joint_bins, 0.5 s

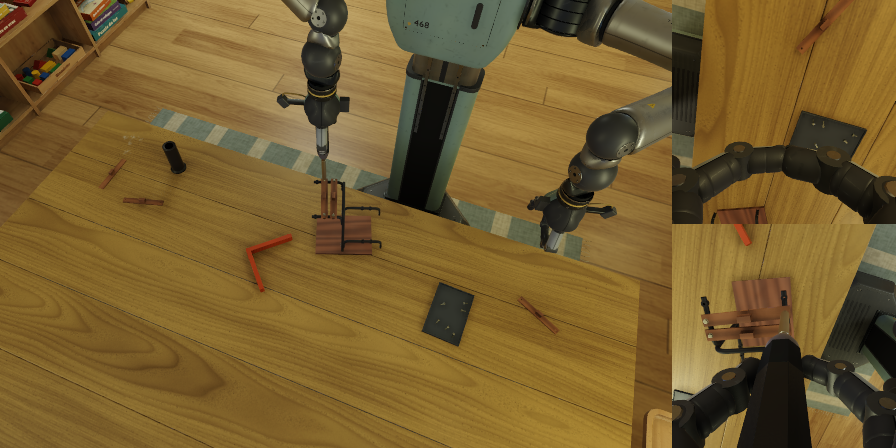R joints 129 39 -122 129 -67 18 -25, 426 -186 326, 2 0 -100, -94 -34 -2, 21, tips 0 -22 144, 23 78 145, 0 17 145, -23 78 145. L joints 108 64 -110 116 -84 6 -29, 454 344 264, 0 0 -100, 99 17 0, 0, tips 0 7 128, 23 -81 144, 0 -4 130, -23 -80 144. Torso joints 803. Base. Camera 1105 111 1143, -50 -19 -85, -36 93 0

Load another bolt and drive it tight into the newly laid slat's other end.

127 127 129 128 128 128 129 13 128 128 128 128 128 128 128 128 128 128 128 128 128 128 128 128 128 128 128 0 128 128 128 128 128 128 128 128 128 128 128 128 128 128 128 128
